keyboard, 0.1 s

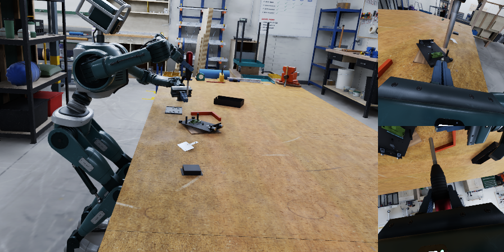R 22 237 1749, 78 60 15, -18 0 98, 34. L 7 409 1777, 27 25 -93, -96 1 -27, 2. Base. Camera 511, 2 30 95, 100 -6 0

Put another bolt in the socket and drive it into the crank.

R> a1 f2 w1 x33 L> d1 s4 x2
